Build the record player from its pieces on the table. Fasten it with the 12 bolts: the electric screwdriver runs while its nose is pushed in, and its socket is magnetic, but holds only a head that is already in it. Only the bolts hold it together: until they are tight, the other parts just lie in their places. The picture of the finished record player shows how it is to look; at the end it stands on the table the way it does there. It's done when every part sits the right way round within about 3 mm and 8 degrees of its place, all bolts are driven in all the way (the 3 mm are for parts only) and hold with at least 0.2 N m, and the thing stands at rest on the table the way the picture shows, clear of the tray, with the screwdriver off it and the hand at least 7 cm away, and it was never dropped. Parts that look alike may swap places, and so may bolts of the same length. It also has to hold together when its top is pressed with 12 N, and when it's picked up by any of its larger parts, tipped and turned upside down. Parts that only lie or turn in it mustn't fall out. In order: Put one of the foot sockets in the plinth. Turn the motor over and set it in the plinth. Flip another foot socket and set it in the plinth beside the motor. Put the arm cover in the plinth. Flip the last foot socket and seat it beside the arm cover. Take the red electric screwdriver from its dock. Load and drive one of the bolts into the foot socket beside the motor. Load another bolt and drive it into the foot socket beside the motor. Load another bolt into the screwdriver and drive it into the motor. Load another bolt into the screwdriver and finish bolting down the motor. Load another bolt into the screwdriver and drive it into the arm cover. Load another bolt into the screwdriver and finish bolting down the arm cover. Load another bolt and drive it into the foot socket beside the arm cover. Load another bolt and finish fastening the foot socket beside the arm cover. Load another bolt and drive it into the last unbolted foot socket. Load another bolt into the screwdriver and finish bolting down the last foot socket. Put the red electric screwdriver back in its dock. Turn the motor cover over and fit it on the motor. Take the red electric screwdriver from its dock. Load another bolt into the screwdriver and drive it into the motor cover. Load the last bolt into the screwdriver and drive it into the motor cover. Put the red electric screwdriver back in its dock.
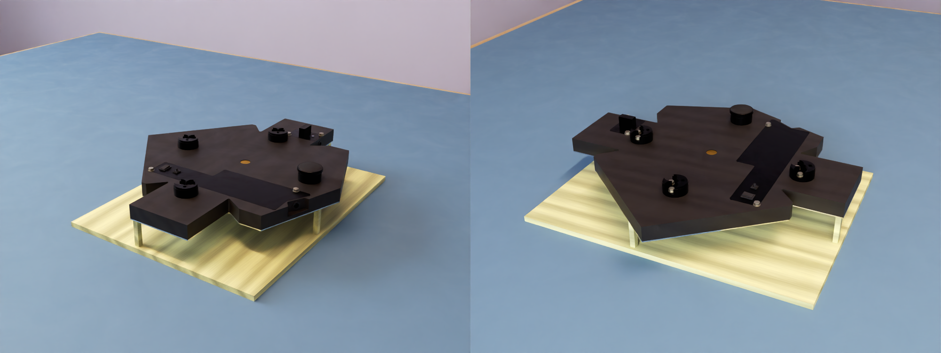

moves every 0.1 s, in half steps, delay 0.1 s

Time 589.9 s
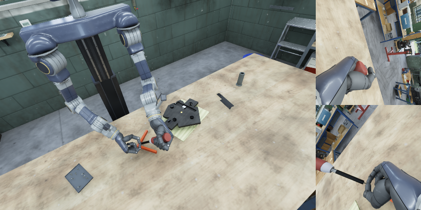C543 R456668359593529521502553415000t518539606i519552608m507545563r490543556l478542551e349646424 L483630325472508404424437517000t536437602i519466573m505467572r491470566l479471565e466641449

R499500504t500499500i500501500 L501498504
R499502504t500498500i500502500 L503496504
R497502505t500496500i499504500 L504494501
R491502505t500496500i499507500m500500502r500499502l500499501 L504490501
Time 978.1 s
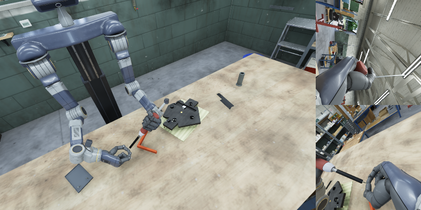C543 R441667351568531567561528425000t518540605i520550608m506545562r490543556l478542551e356650407 L468615360453419465447494585000t536437603i520465571m505466570r491469565l478470562e433653463

Lm499487489r499487490
hold
hold
Li502491484
hold
Lm500487489
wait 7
R500498502496502499500
R501496504490502498500
R501494506483504494500 Lr498487489
R501494506479506493500
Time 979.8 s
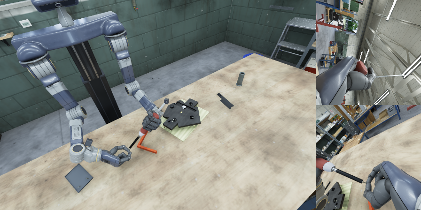C543 R441667351569533564560523423000t518540605i520550608m506545562r490543556l478542551e355651409 L468615360453419465447494585000t536437603i520465571m505466570r491469565l478470562e433653463

R501494506481506495500 L496498501
R503496506487504496500 Li501491485r499487489
Rt501503500m500500501l500500501
R501498504498500500500m500499502r500499501l501499501
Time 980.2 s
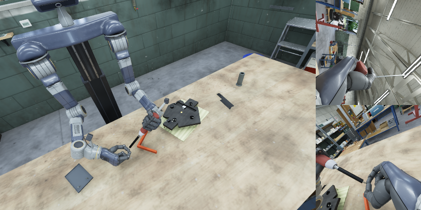C543 R442666351573537557558512419000t517541605i520549607m506545562r490543556l478542551e353652412 L468615360453419465448493585000t536437603i520465571m505466570r491469565l478470562e433653463

R501496504498500500500t501502500m500499503r500499502l501499502
Ri500496498
hold
R501498504
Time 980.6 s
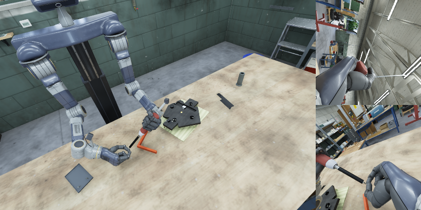C543 R442666351573538557557511419000t516541605i519549607m506544565r490542558l479541553e353652412 L468615360453419465448493585000t536437603i520465571m505466570r491469565l478470562e433653463

hold
Rm500500501
hold
hold
hold
hold
Ll500491485
Lm500487489
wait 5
R499498504
R494498503
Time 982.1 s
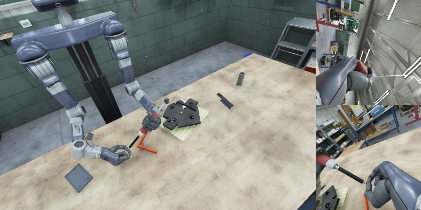C543 R442666351573538557557511419000t516541605i519549607m507544566r490542558l479541553e352652412 L468615359453419464448493585000t536437603i520465571m506466570r491469565l478470562e433653463

hold
R496500503 Lr498487490
Rt502503499
hold
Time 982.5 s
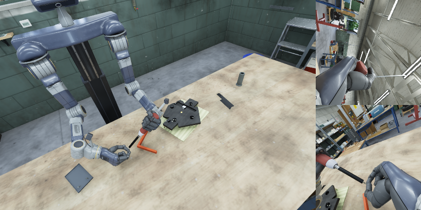C543 R441667351573538557557511419000t516541605i519549608m507544566r490542558l479541553e352653412 L468615359453419464448493585000t536437603i520465571m506466570r491469565l478470562e433653464

R498498502
Ri501496497
hold
L498496502
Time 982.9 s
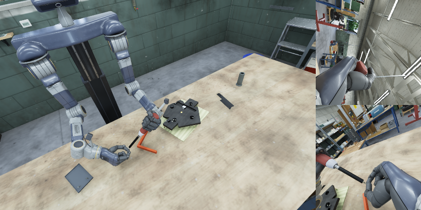C543 R441667351573538557557511419000t517541605i520549607m506544566r490542558l479541553e352653412 L468615359453419465448493585000t536437603i520465571m506466570r491469565l478470562e433653464

hold
hold
hold
Lr499487489
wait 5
R498500502 Lr498487489
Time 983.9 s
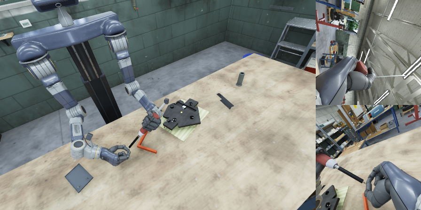C543 R441667351573538557557511419000t517541605i520549607m506544566r490542558l479541553e352653412 L468615359454419465448493585000t536437603i520465571m506466570r491469565l478470562e433653464

R494502501
R492504501
R494504501t501502500i500499499r500500501
R496502499t501502499i500498498m500500501l500499501
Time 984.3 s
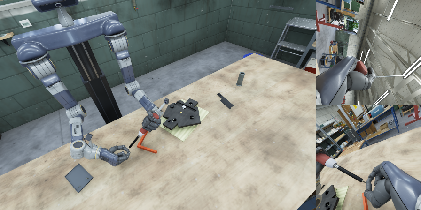C543 R440667351573538557558511419000t517541605i520549607m506544566r490542558l479541553e352653413 L468615359453419465448493585000t536437603i520465571m506466570r491469565l478470562e433653463

R496500499l500500501
Rt501503499m500500499
Rt501503499i501497498m500501498r500500498l500501499
Rl500501498
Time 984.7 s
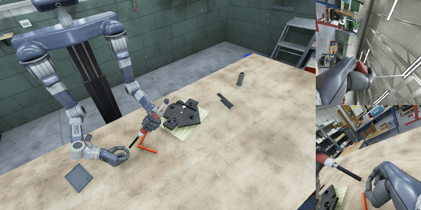C543 R440668351573538557557511419000t517542605i519550607m507544566r490542559l478541554e352653412 L468615359453419465447493585000t536437603i520465571m506466570r491469565l478470562e433653463

Rm500501498r500501498
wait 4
Lr499487489
hold
hold
Lm500487490
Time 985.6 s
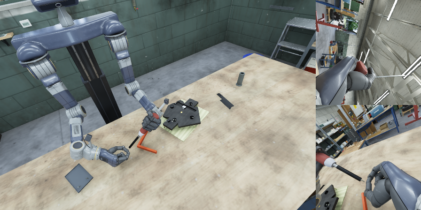C543 R440668351573538557557511419000t517542605i520550607m507545564r490543557l478542552e352653412 L468615359453419465447493585000t536437603i520465571m506466570r491469565l478470562e433653463

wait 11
Lm499487489
hold
Rt501502499m500499501
Rt501499500i500501499m500499503r500498502l501500501 L498494502
